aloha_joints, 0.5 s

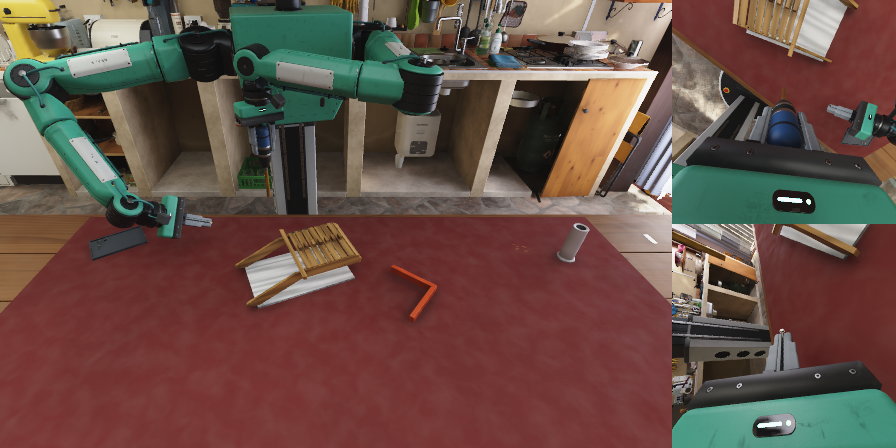R joints 60 82 -108 111 -38 54 -65, 304 -315 89, -25 82 -51, 66 -24 -71, 2. L joints 89 -3 -85 116 -89 95 136, 308 -127 303, 0 -1 -100, 29 -96 1, 36. Torso joints 688. Base. Camera 1194 -165 700, -77 21 -60, 25 97 1
[1.548, -0.057, -1.490, 2.027, -1.560, 1.655, 2.381, 0.33, 1.053, 1.434, -1.878, 1.940, -0.662, 0.946, -1.134, 0.01, 0.688, 0.000, 0.000, 0.000]

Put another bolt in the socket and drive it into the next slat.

[1.553, -0.058, -1.482, 2.026, -1.553, 1.659, 2.382, 0.00, 0.993, 1.303, -1.844, 1.908, -0.429, 0.971, -1.834, 0.00, 0.686, 0.000, 0.000, 0.000]
